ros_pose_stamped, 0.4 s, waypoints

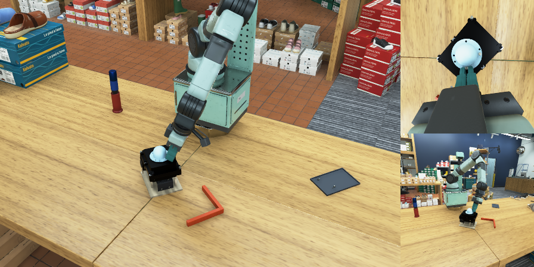R 415 59 134, 7 -34 -94, -98 -21 0, 6. Camera 1320 670 973, -72 -40 -57, -48 88 0
pose: {position: {x: 0.4152, y: 0.0586, z: 0.1336}, orientation: {x: 0.764, y: -0.620, z: 0.137, w: 0.111}}
gripper: {position: 0.0061}

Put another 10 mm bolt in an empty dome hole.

pose: {position: {x: 0.4152, y: 0.0585, z: 0.1340}, orientation: {x: 0.763, y: -0.622, z: 0.137, w: 0.110}}
gripper: {position: 0.0211}
